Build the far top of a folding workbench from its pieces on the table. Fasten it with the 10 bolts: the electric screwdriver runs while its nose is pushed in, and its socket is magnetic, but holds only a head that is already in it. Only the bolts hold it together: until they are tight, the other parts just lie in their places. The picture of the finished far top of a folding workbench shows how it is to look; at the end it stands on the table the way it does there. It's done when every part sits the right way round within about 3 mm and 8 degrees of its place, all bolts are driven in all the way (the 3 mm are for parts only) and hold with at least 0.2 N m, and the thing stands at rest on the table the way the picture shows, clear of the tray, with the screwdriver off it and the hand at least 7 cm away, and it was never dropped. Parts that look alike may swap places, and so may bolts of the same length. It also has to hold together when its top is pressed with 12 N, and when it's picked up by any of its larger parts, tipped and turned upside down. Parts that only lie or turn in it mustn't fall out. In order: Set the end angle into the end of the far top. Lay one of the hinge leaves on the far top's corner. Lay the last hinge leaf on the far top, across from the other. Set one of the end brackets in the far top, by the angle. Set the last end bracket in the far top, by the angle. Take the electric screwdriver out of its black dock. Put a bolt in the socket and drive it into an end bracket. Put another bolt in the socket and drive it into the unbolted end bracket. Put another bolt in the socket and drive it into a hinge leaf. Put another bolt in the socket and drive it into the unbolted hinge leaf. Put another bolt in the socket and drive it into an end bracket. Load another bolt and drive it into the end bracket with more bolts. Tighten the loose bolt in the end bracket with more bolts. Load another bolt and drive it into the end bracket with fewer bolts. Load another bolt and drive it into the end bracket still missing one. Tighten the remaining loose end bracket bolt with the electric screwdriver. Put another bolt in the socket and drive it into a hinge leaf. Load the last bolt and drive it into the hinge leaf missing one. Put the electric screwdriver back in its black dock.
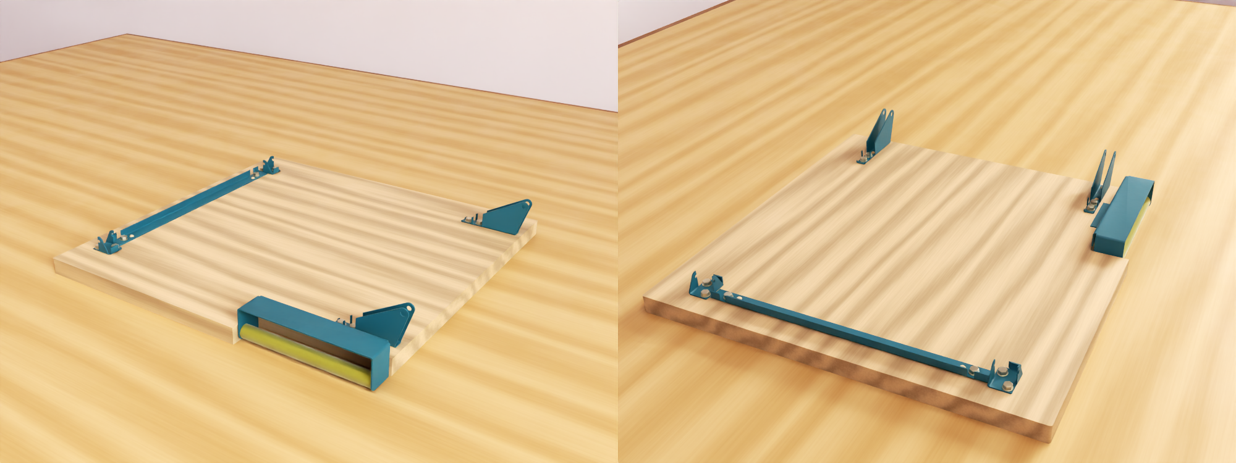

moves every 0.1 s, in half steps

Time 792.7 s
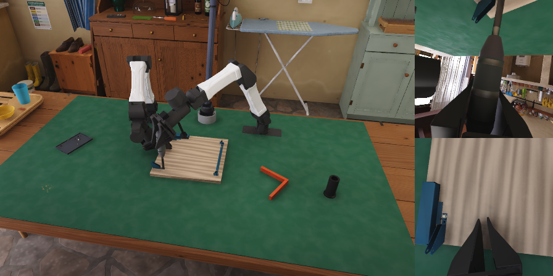C535 R457721546551586501508497400012 L446690505430550449560503420035

hold
hold
hold
hold
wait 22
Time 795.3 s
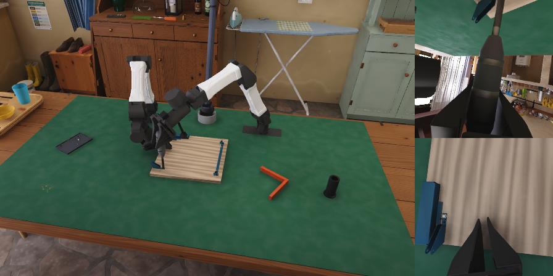C535 R457721546551586501508497400012 L446690505430550449560503420035

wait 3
L500510502
L500502500498502498500
L500496500496504501500
hold
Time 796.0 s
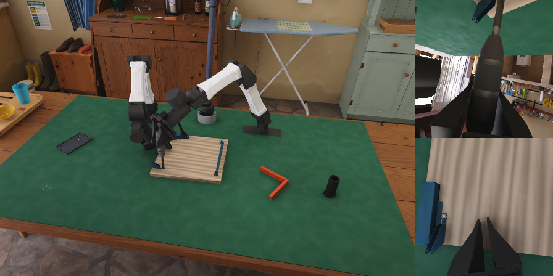C535 R457721546551586501508497400012 L446690505429550450559503419035

L497496503
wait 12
R498498500 L498496498
R496486499 L497498497500500500500
R495474495498500502500 L497500495
R495468495
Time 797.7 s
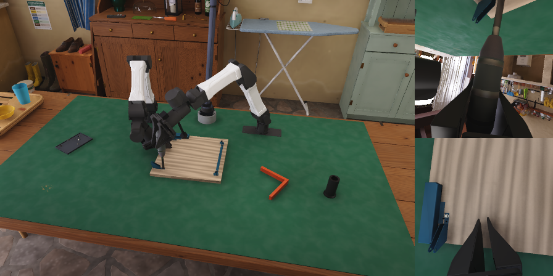C535 R457719546551586502508498400012 L446690505429550450559503419035

R495480497497500505500
R496508501499500504500
R496526501500500502500
R497530503502500502500
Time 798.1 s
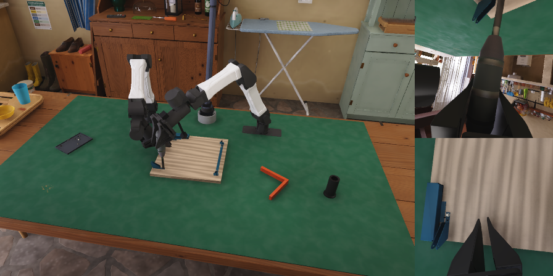C535 R457718546550586501508497400012 L446690505429550450559503419035

R499526504
R497520503
R497520503
R495522505503500505500
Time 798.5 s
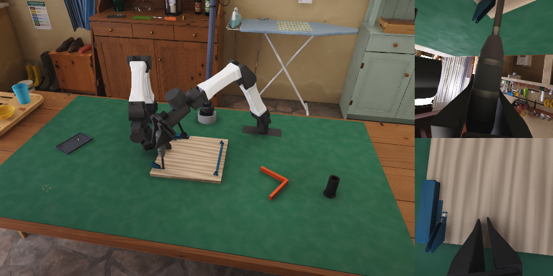C535 R457721546550586502508497400012 L446690505429550450559503419035

R490532508504500509500
R482540510505500515500
R479546515508500517500
R475550516508500519500
R477550517
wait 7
L495498497
L494492499498500502500
L493480497495496505500
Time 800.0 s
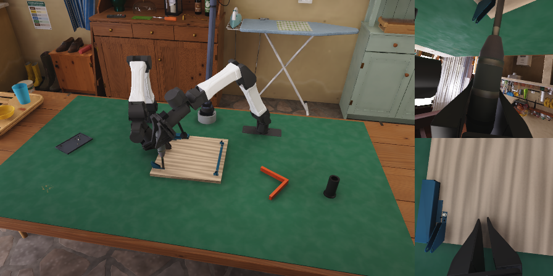C535 R456722546550587502509497400012 L445690505429550450559503419035

L488456492490494512500
L482428485486490519500
L478410482485488526500
L475398481482488529500
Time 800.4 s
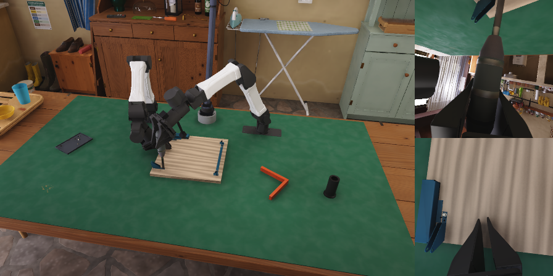C535 R456722546550587502509497400012 L446689505432550446564503423035

L476388483480492529500
L476380485480496529500
L478382484482498529500
L481384486485498526500
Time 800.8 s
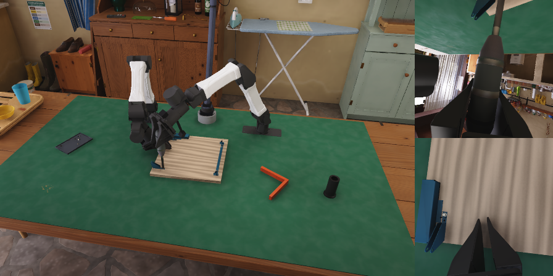C535 R456722546550587502509497400012 L446688504433549444565502424035

L485396489486498521500
L491408488489498517500
L494418489
L491422488489498517500
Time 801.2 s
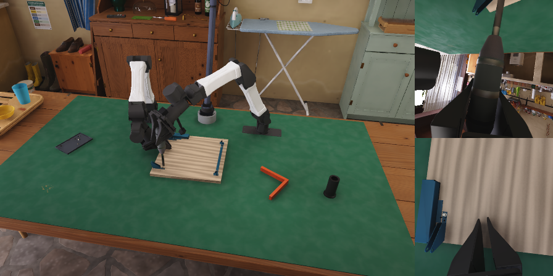C535 R456722546550587502509497400012 L446686504434551444566502425035

hold
L487424487
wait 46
R477550515509500521500
hold
hold
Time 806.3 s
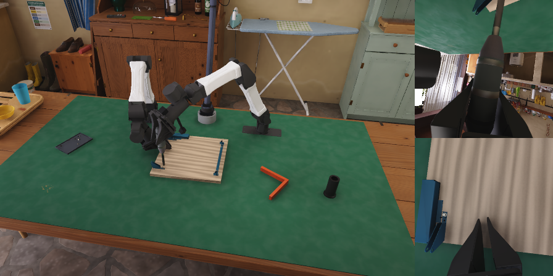C535 R457722546550587502509497400012 L447685504434551444566502425035

hold
R475550516
hold
hold
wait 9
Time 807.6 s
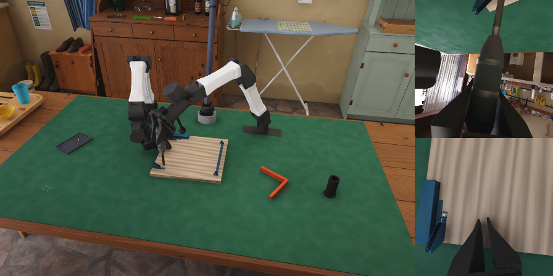C535 R457722546550587502509497400012 L447685504434551444566502425035

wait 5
R479546515508500517500
R488534511506500511500 L485430489489500517500
R500520508505500505500 L486422493489500515500
R502506502502500502500 L488394501
R504494499500500500500 L491370514488496519500
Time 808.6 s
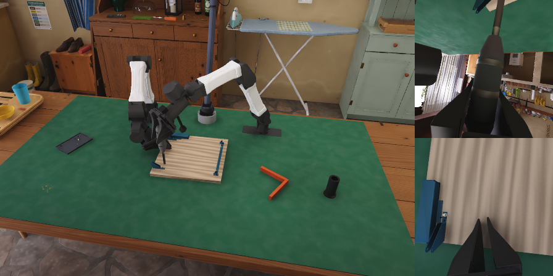C535 R457721546551586502509497400012 L447683505435552445565502424035

R503486497 L498360539490492519500
R501472496498498500500 L507358562492488518500
R492456492493496504500 L519364578493484516500
R477448491483488506500 L529368584492482518500
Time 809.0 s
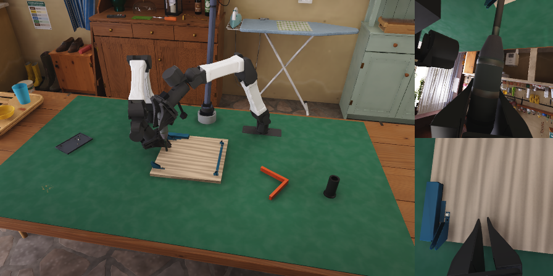C535 R457718546550586502509497400012 L450672515439554442570502428035

R455456489472472510500 L539374586492480518500
R432472488462456514500 L549376581490480519500
R409488487455444518500 L558384579492478518500
R395496488452436523500 L565392574492480518500
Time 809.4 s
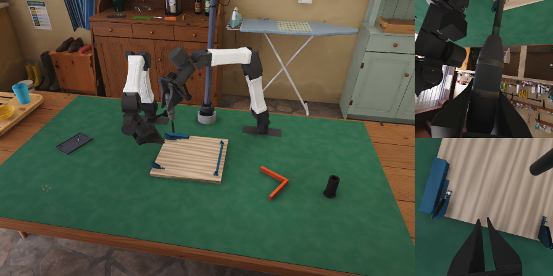C535 R447712545544590495532479407012 L459659530445553435577501436035

R385500488453430527500 L568400569490480519500
R377500492455428530500 L569408561490482519500
R372500497460428531500 L557418547489484517500
R371500502466430532500 L541430528491488516500
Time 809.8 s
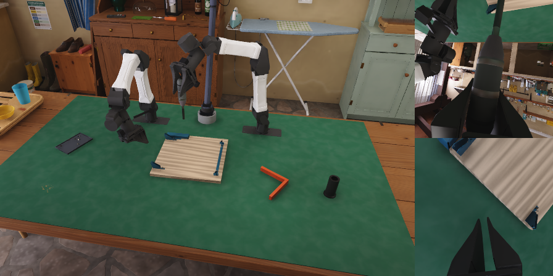C535 R426712543533593486570466437012 L470650542451551429582501443035

R370500506472432533500 L521444512
R371500510476432532500 L507452503494494518500
R370498512480434531500
R368498513485434532500 L499454496
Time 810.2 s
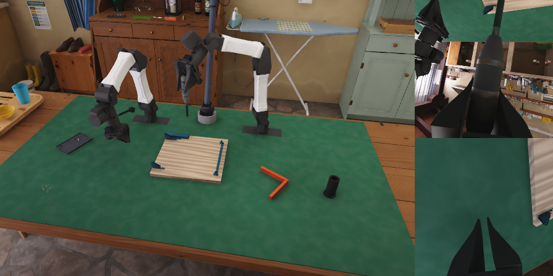C535 R404712544521596482594475476012 L473649544453550428584500445035

R368498515490434531500
R373500518494434530500
R376500521498432527500
R376500523502432526500
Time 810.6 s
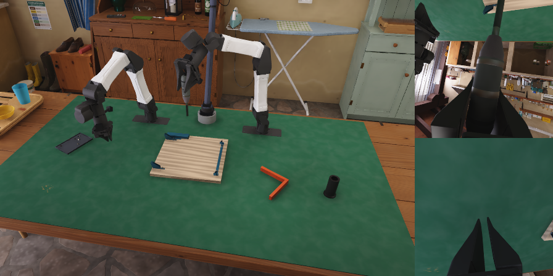C535 R382712547510598483598492517012 L473649544452550428584500445035

R375498525505432523500
R375498527507430523500
R376498531509430521500
R381500534512428518500
